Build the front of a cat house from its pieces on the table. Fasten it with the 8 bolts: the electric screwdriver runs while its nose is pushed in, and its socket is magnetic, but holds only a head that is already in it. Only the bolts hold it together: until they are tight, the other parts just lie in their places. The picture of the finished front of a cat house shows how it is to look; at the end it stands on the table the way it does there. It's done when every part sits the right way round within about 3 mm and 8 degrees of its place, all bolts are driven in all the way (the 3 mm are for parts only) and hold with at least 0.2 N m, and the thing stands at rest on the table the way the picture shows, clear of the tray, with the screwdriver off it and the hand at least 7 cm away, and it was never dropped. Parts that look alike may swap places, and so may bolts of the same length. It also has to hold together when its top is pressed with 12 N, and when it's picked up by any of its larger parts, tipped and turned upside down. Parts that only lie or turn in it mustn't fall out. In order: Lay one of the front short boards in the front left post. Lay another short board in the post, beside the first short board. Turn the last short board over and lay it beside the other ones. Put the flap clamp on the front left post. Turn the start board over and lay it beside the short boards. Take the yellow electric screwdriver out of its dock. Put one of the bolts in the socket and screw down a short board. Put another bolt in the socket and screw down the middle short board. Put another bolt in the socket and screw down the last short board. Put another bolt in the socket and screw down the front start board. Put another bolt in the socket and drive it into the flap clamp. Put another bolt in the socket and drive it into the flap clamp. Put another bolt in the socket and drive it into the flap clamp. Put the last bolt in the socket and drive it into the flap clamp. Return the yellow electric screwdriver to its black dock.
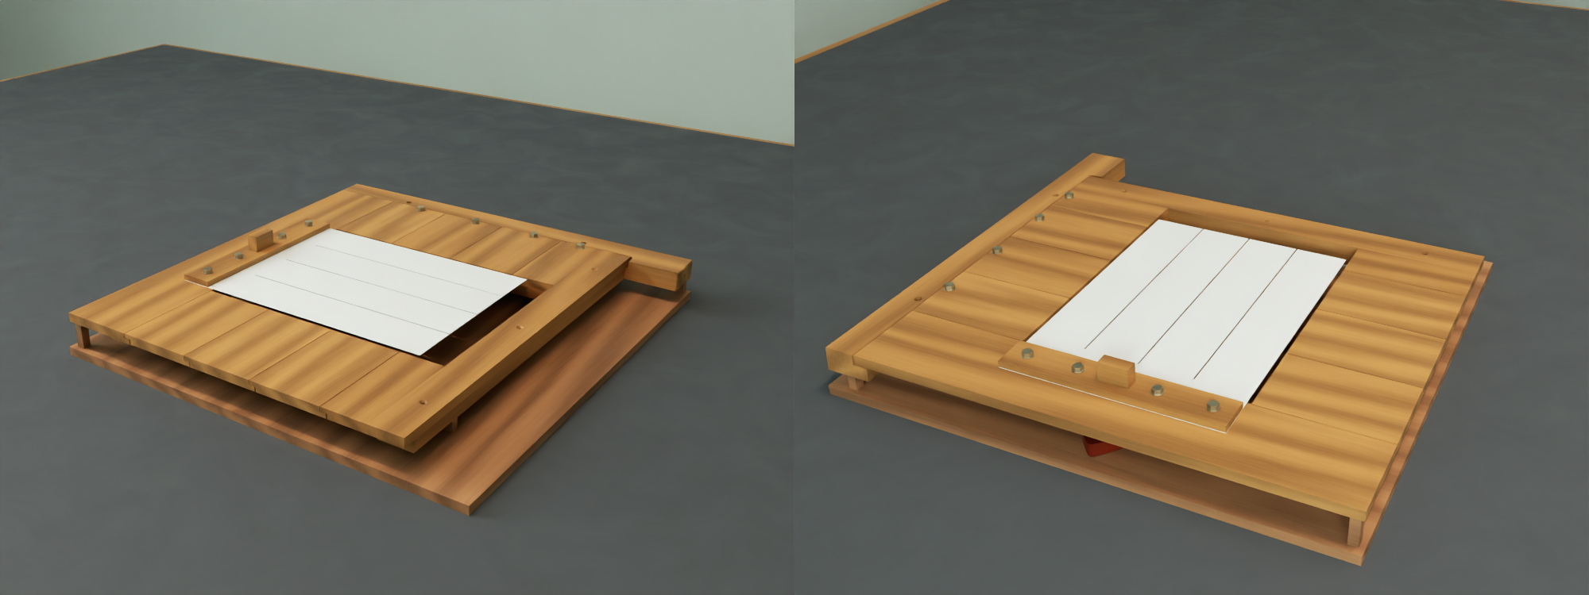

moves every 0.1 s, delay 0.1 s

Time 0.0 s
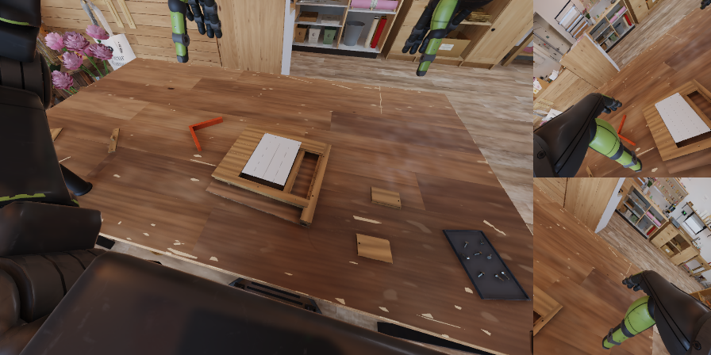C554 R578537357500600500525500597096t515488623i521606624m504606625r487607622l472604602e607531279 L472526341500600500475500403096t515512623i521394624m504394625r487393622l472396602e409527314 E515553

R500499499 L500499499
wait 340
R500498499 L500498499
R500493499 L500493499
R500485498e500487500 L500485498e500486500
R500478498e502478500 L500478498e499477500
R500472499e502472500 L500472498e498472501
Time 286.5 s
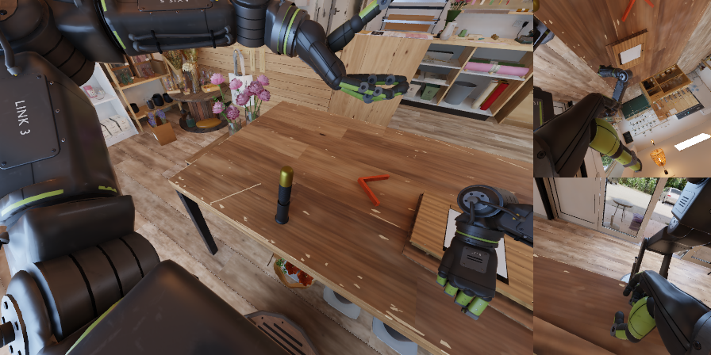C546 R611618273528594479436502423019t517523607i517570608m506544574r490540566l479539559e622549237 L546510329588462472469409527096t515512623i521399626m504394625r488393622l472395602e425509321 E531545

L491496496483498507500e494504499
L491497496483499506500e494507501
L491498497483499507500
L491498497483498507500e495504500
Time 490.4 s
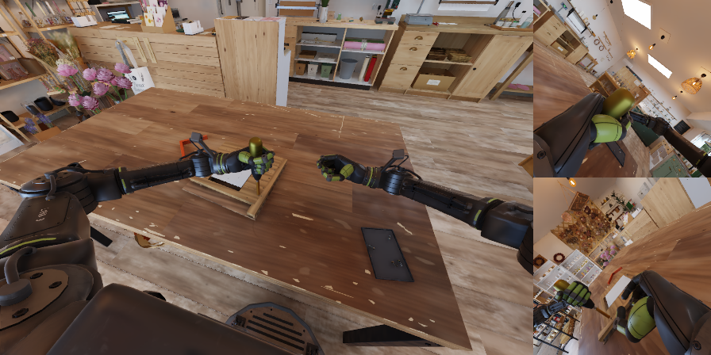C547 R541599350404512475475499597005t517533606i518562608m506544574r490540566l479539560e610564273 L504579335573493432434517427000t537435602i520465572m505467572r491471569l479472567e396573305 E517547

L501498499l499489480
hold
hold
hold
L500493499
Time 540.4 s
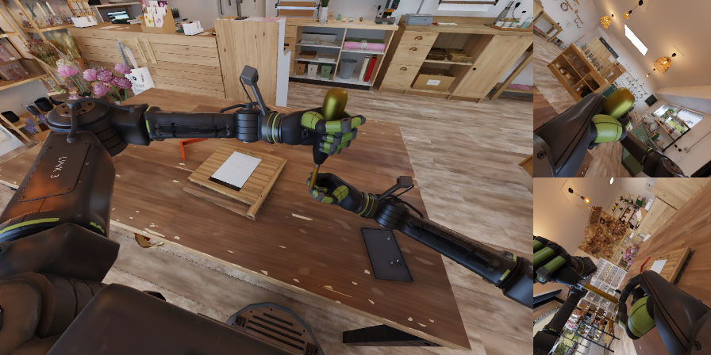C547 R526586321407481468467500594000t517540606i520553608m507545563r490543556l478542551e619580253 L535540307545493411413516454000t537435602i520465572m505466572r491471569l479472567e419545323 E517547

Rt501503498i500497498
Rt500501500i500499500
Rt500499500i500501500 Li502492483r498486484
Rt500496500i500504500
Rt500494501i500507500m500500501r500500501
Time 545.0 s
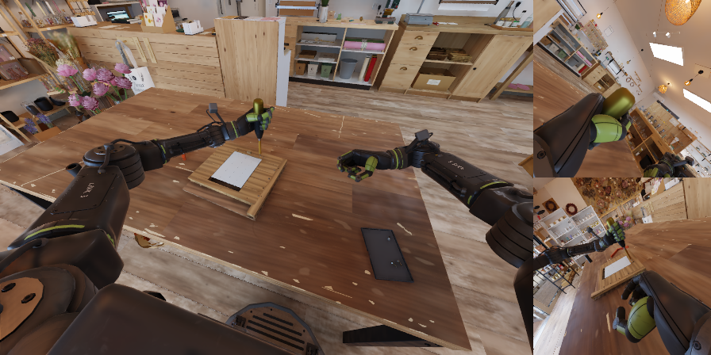C547 R559599346425543449443499582006t517532606i518562608m507544574r490540566l479539560e604564278 L508577393596493473475516405000t537435602i520465572m506466572r491472568l479472567e417567320 E517547

Lt497495497
hold
Lm499489483
hold
L500499498
L501500498
L501501498l500489481
hold
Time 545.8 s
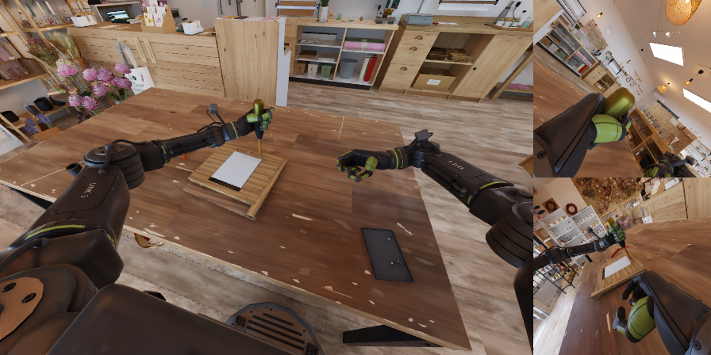C547 R559599346425543449443499582006t517532606i518562608m507544574r490540566l479539560e604564278 L508577392596493473475516405000t536435602i520465572m505466572r491471568l479472567e418568320 E517547

L500500499
Lm500489484
hold
L500499498
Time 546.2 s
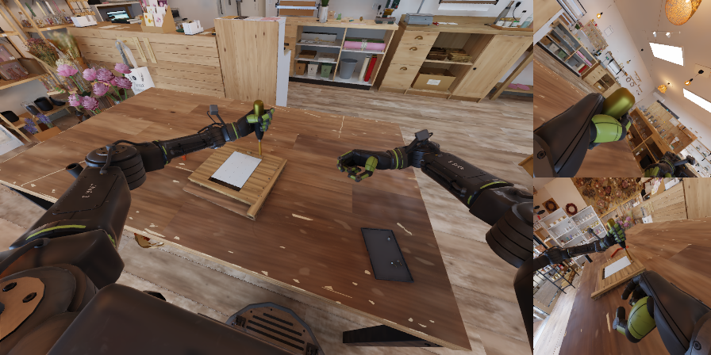C547 R559599346425543449443499582006t517532606i518562608m507544574r490540566l479539560e604564278 L508578393596493473475516405000t536435602i520465572m505466572r491471568l479472567e418568320 E517547

Ll499489481
Lm501489483
Lr498485487
hold
L501499499
L501500499
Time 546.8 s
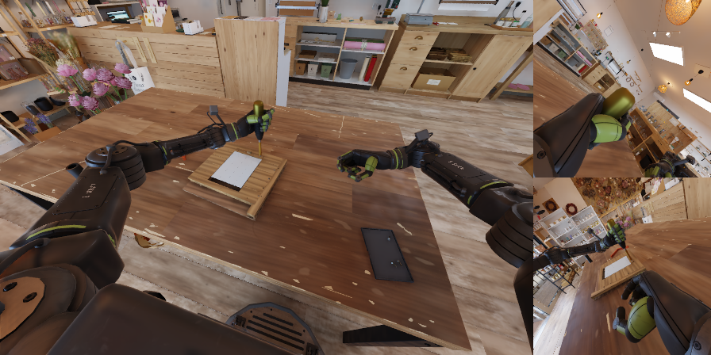C547 R559599346425543449443499582006t517532606i518562608m507544574r490540566l479539560e604564278 L508578392596493473475516405000t536435602i520465572m506466572r491471569l479472567e418568320 E517547

L501501498r499486485
L500502498
L500502498
L500502499m500489484
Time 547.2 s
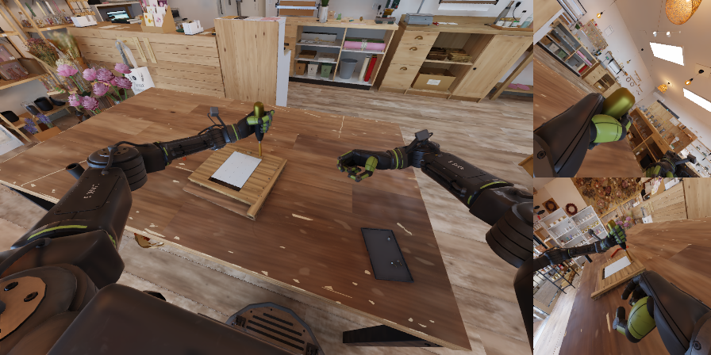C547 R559599346425543449443499582006t517532606i518562608m507544574r490540566l479539560e604564278 L508580392596493473475516405000t536435602i520465572m506466572r491470569l479472567e418569320 E517547

L501502499r498486484
L500504499
hold
L500503499
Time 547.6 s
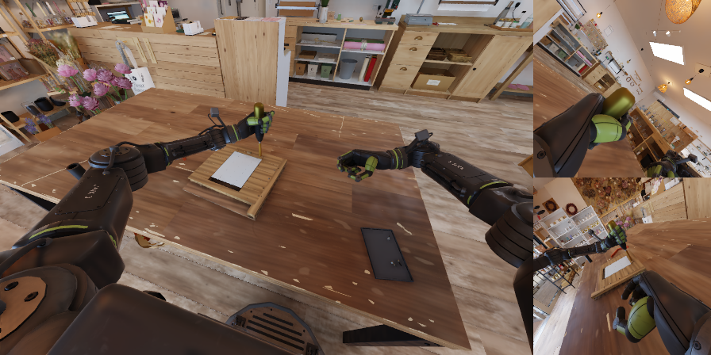C547 R559599346425543449443499582006t517532606i518562608m507544574r490540566l479539560e604564279 L508580393596493473475516405000t536435602i520465572m506466572r491471569l479472567e419569321 E517547

hold
Lm499489483
hold
L499503499r498487483
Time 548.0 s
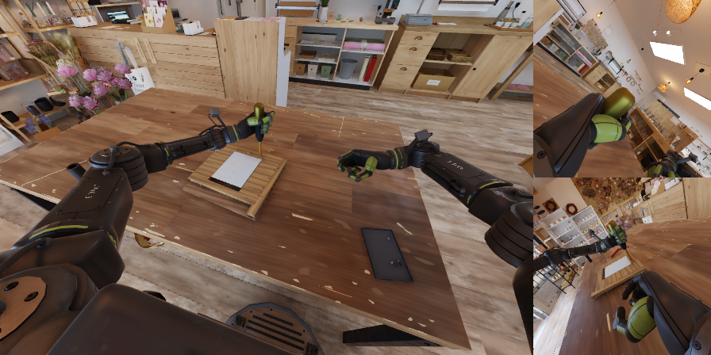C547 R559599346425543449443499582006t517532606i518562608m507544574r490540566l479539560e604564279 L509580393596494473475516405000t536435602i520465572m505466572r491471569l479472567e419569321 E517547

hold
hold
hold
hold
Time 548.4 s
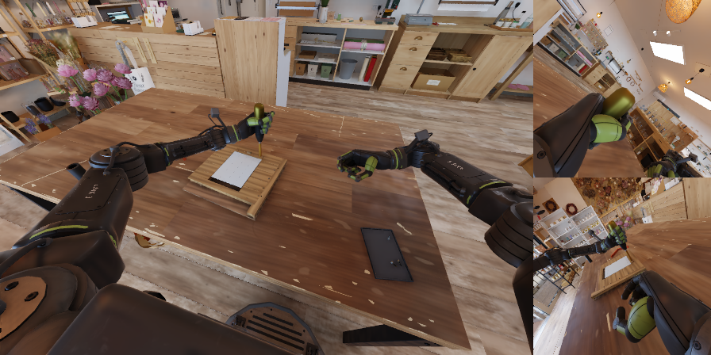C547 R559599346425543449443499582006t517532606i518562608m507544574r490540566l479539560e604564279 L509581393596494473475516405000t536435602i520465572m505466572r491472567l479472567e419569321 E517547

hold
hold
hold
L499503499r498485485
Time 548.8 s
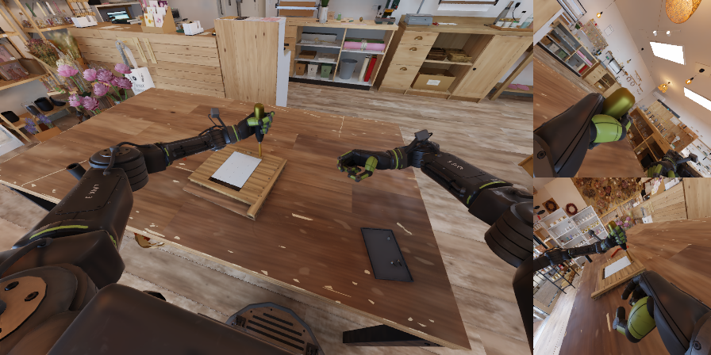C547 R559599346425543449443499582006t517532606i518562608m507544574r490540566l479539560e604564279 L509581393596494473475516405000t536435602i520465572m505466572r491472567l479472567e419570321 E517547

Lm500489484
hold
hold
hold
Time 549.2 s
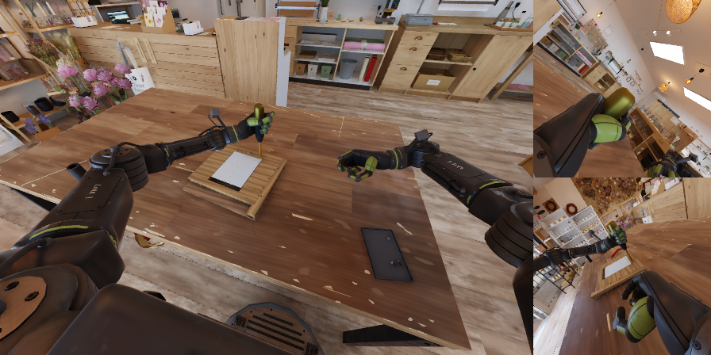C547 R559599346425543449443499582006t517532606i518562608m507544574r490540566l479539560e604564279 L509581393596493473475516405000t536435602i520465572m505466572r491472567l479472567e419570321 E517547

Lr499485486l498489480
hold
L500503499
hold
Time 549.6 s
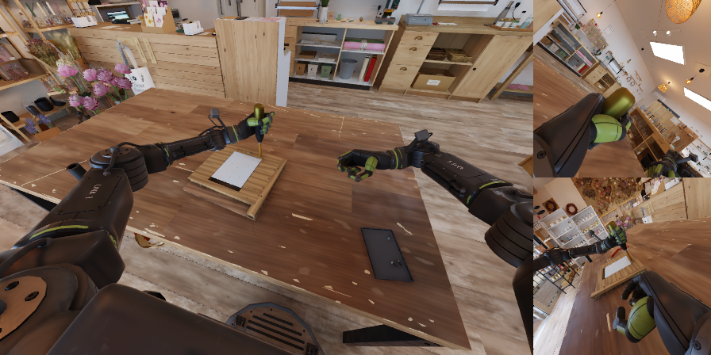C547 R559599346425543449443499582006t517532606i518562608m507544574r490540566l479539560e604564279 L509581393596494473475516405000t536435602i520465572m505466572r492471568l479472567e419570321 E517547

Ll499489480
Lr498485486
L499502499
Lm501489483
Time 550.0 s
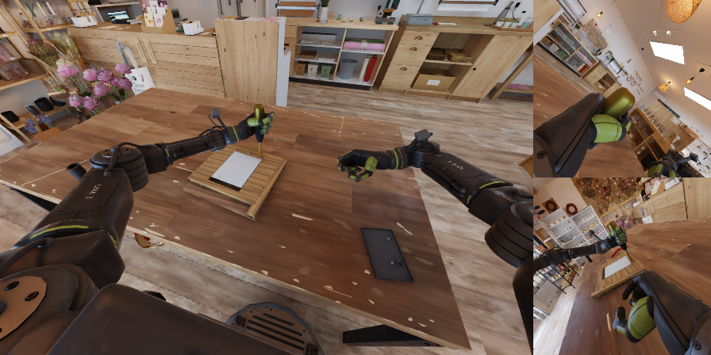C547 R559599346425543449443499582006t517532606i518562608m507544574r490540566l479539560e604564279 L509581393596494473475516405000t536435602i520465572m505466572r492471568l479472567e419570321 E517547

hold
hold
hold
L500503499t498495497m500489483
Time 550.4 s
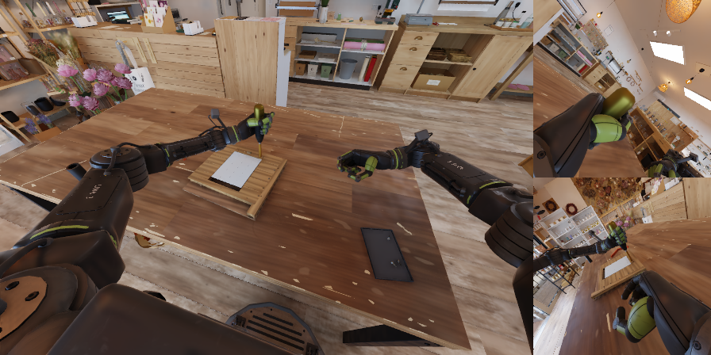C547 R559599346425543449443499582006t517532606i518562608m507544574r490540566l479539560e604564279 L509581393596494473475516405000t536435602i520465572m506466572r492471568l479472567e419570321 E517547

hold
Lr497486486l499489480
hold
hold
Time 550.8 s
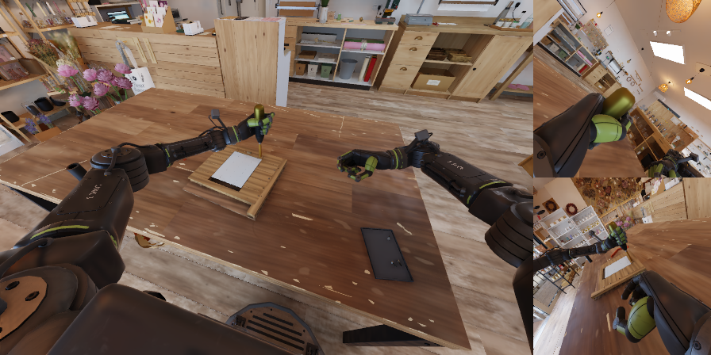C547 R559599346425543449443499582006t517532606i518562608m507544574r490540566l479539560e604564279 L509582393596494473475516405000t536435601i520465572m506466572r491471568l479472567e419570321 E517547

hold
L499502499
Lm499489483
hold
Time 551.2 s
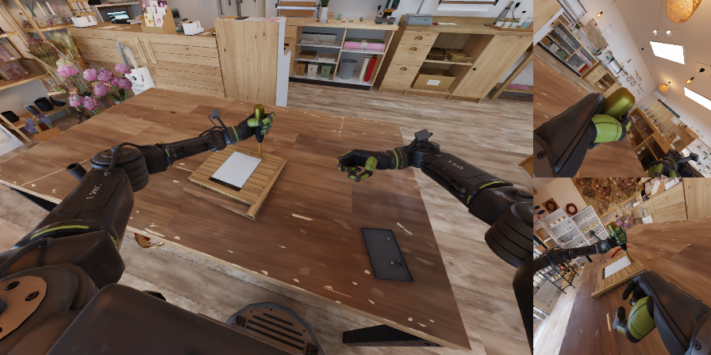C547 R559599346425543449443499582006t517532606i518562608m507544574r490540566l479539560e604564279 L509582393596494473475516405000t536435602i520465572m506466572r491471568l479472567e419570321 E517547

hold
L499503499r499485486
hold
hold
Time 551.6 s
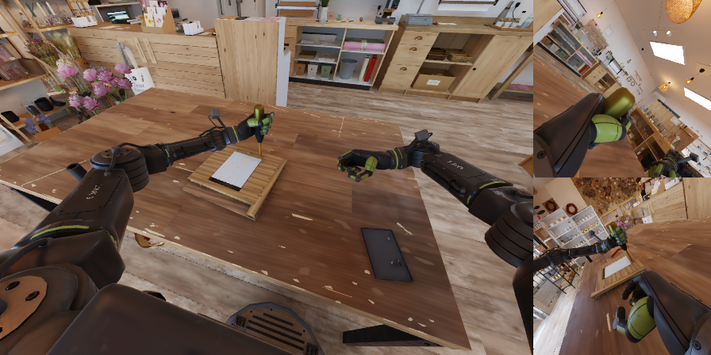C547 R559599346425543449443499582006t517532606i518562608m507544574r490540566l479539560e604564279 L509582393596493473475516405000t536435601i520465572m505466572r491471568l479472567e419570321 E517547

Lm500489483
hold
Le504531492
hold
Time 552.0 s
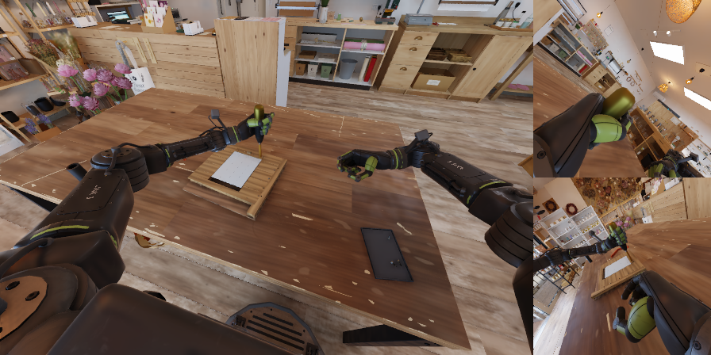C547 R559599346425543449443499582006t517532606i518562608m507544574r490540566l479539560e604564279 L509582393596494473474516405000t536435601i520465572m505466572r492471568l479472567e419570321 E517547

L498503500
hold
Li502493482
L499502499500501499500
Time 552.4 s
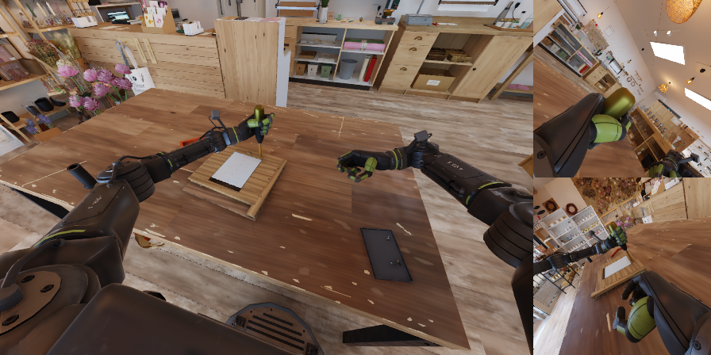C547 R559600346425543449443499582006t517532606i518562608m507544574r490540566l479539560e603565279 L509582393596494474475516405000t536435601i520465572m505466572r492471568l479472567e419578319 E517547

hold
hold
Lr498486485
hold
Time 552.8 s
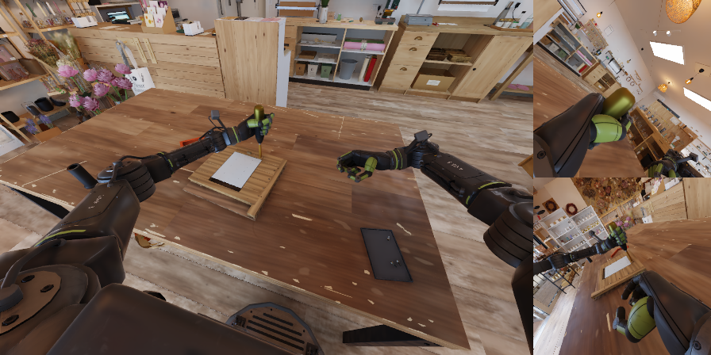C547 R559600346425543449443499582006t517532606i518562608m507544574r490540566l479539560e604565279 L508582393596493473474516405000t536435601i520465572m505466572r492471568l479472567e419578319 E517547

hold
hold
hold
hold
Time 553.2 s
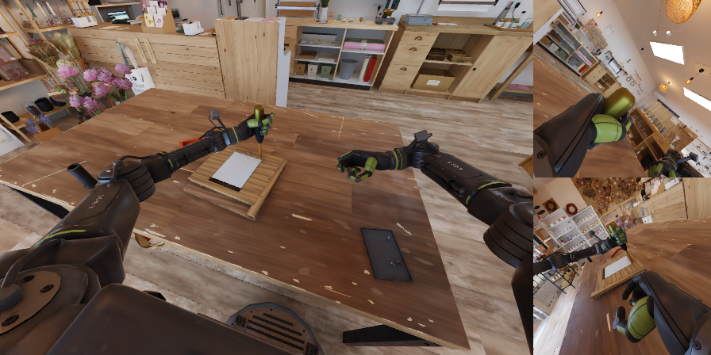C547 R559600346425543449443499582006t517532606i518562608m507544574r490540566l479539560e603565279 L508582393596493473474516405000t536435601i520465572m505466572r491471567l479472567e419578319 E517547

Lr498485486
hold
Lm501489483
hold
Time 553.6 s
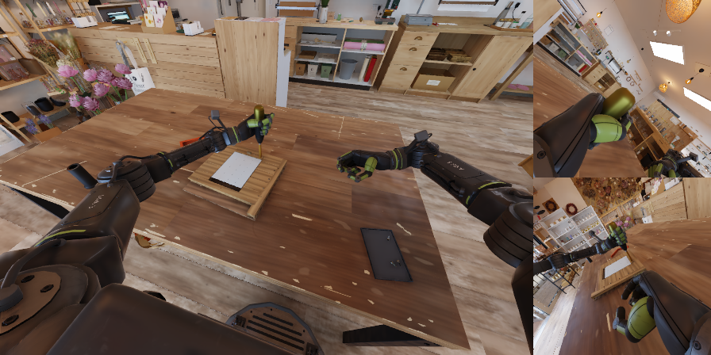C547 R559600346425543449443499582006t517532606i518562608m507544574r490540566l479539560e603565279 L508582393596493473474516405000t536435601i520465572m505466572r491471568l479472567e419578319 E517547

hold
hold
Lm500489483
hold
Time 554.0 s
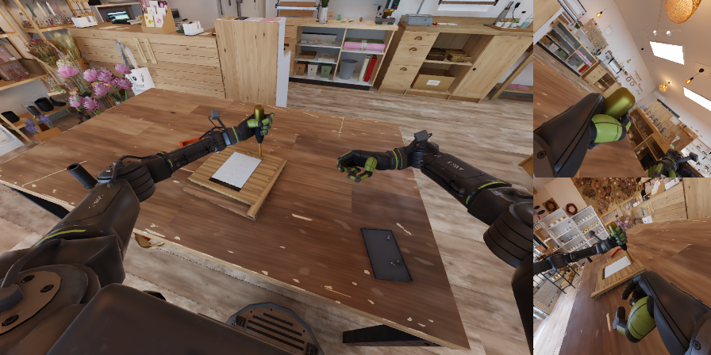C547 R559600346425543449443499582006t517532606i518562608m507544574r490540566l479539560e603565279 L509582393596493473474516405000t536435601i520465572m506466572r491471568l479472567e419578319 E517547

hold
hold
hold
hold
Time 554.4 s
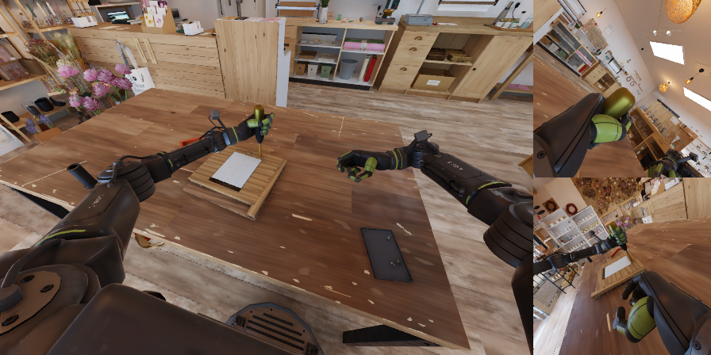C547 R559600346425543449443499582006t517532606i518562608m507544574r490540566l479539560e603565279 L508582393596493473474516405000t536435601i520465572m506466572r491471568l479472567e419578319 E517547

Lt497495498
Lm499489483
hold
hold
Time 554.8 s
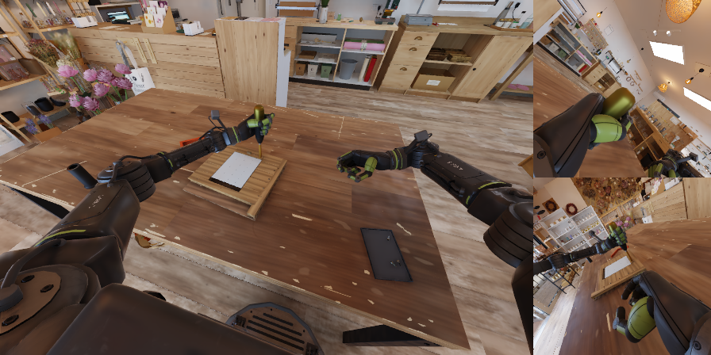C547 R559600346425543449443499582006t517532606i518562608m507544574r490540566l479539560e603565279 L508582393596493473474516405000t536435602i520465572m505466572r491471568l479472567e419578319 E517547

hold
hold
Lt497494496
Lm500489483
Lr498485487
hold
hold
hold
hold
hold
hold
hold
hold
Lt498495497
Lr498485486
hold
hold
hold
hold
hold
hold
hold
Lm501489483
hold
hold
hold
Lm500489483
hold
hold
hold
hold
hold
hold
hold
Lm499489483r498486486
hold
hold
hold
Ll500489481
hold
hold
Lm500489483
hold
hold
Ll499489481
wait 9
Lt497495497
Lm501489483l499489481
hold
Li503492483
hold
hold
Lm500489483
L500501500500499500500
L500500500500497500500
L500498500500496499500i502492483
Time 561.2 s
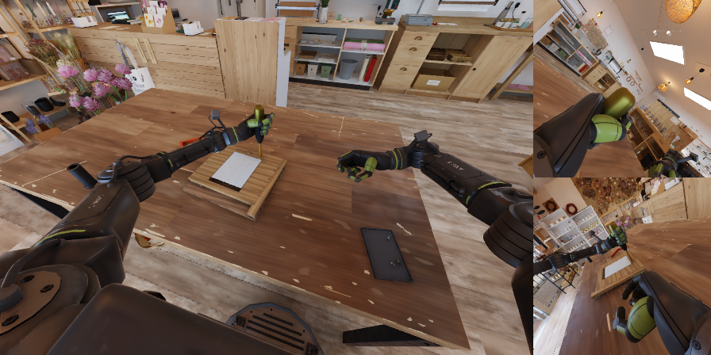C547 R559600346425543449443499582006t517532606i518562608m507544574r490540566l479539560e603565279 L509582393596494473475516405000t536435602i520465572m506466572r491471568l479472567e419578319 E517547

L500496500500497499500
L500493500500498499500
L500490499m499489483
L500489498r498485486
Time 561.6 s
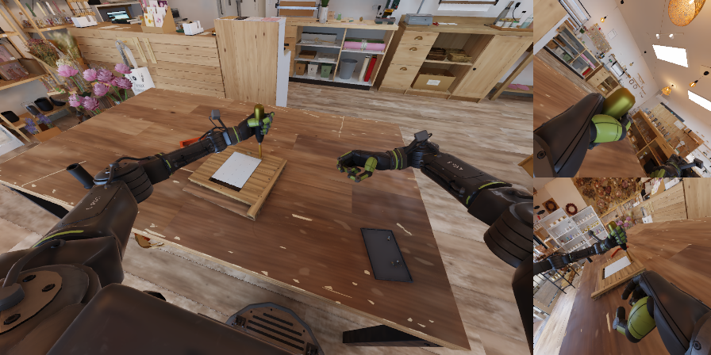C547 R559600346425543449443499582006t517532606i518562608m507544574r490540566l479539560e604565279 L509581393597493478479515403000t536435602i520465572m506466572r491471568l479472567e418578317 E517547

hold
L500497498501500501500
L500498499
Lm500489483
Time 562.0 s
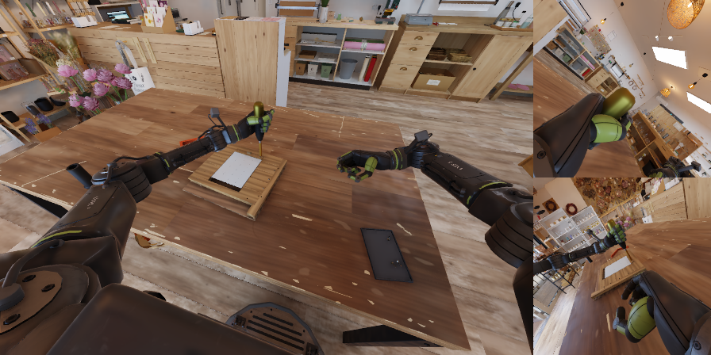C547 R559600346425543449443499582006t517532606i518562608m507544574r490540566l479539560e604565279 L509579393597492478479516403000t536435602i520465572m505466572r491471568l479472567e417578317 E517547

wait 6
Lm501489483r499485486
hold
L501491498
L501482499
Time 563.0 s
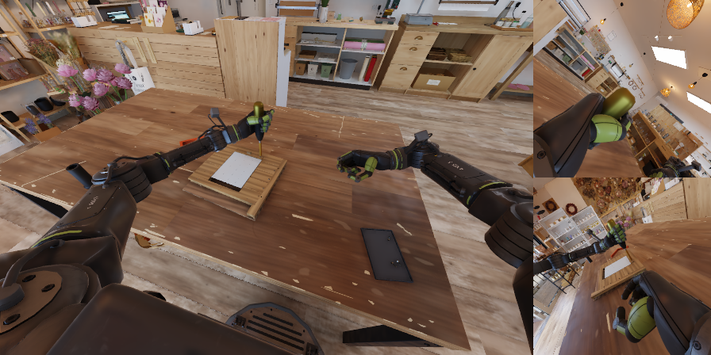C547 R559600346425543449443499582006t517532606i518562608m507544574r490540566l479539560e604565278 L509579393597492478479516404000t536435602i520465572m506466572r492471568l479472567e417578317 E517547

L500471499
Rt500503500i500496500 L500464498t498495497
R499497500501502500500t500502499i500498499l500500499 L500470498m500489483l498489481
R497495504502504500500t501504498i501496498m500500498r500500497l500500498 L500484498r498485486
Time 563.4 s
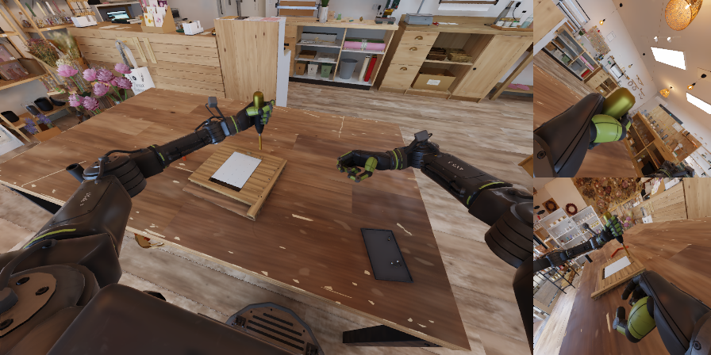C547 R559600346425543449443499582005t517532606i518561608m507544574r490540566l479539560e604565278 L509569393597492478479516404000t536435602i520465572m506466572r492471568l479472567e415572318 E517547

R495493510503508500500t501504498i501496498m500500497l501500497
R491491516504513500500m500500497r500500497 L500497499l499489481
R491490518505517500500t500502499m500500497r500500497l501500497
R492490517505518501500t500502500i500499500m500500497r500500497
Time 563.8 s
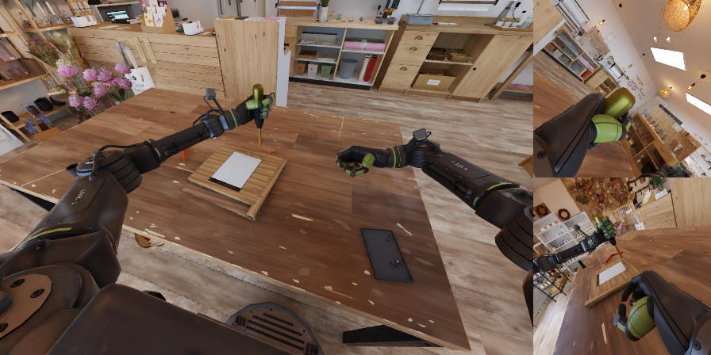C547 R556598351420545459453496588000t518537605i519556606m507544571r490540563l480539557e607563276 L509566393597492478479516403000t536435601i520465572m506466572r491471568l479472567e414570318 E517547

R494492516504519501500t500502500i500499500m500500497r500500497l500500497
R496495515503519500500t500502500i500498500m500500497r500500497
R498497513503519499500t499498502i499502502m500500503r500500502l500500501 Ll499489480
R500499511502520499500l499501505
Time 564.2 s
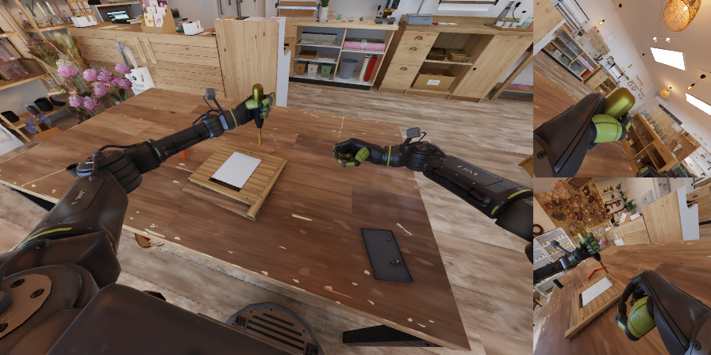C547 R553595360412546485478490597000t518539604i519555606m507544567r490540559l479539554e613562270 L509565393597492478479516404000t536435601i520465572m506466572r491471568l479472567e414570318 E517547

R503500508501520499500r500500503e510489489 Lm499489483
R505501505500519499500m500500502r500500502
R507503501499519498500m500500502r500500502e508483492
R508507498498519498500r500500502 Lr498485486
